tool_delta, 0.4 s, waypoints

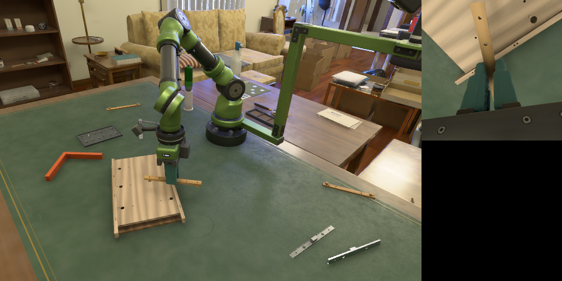R -79 470 555, 1 100 1, 11 -1 99, 12. Camera 1331, 3 53 85, 100 -5 0

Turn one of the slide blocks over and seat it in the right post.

R581443507500501450489
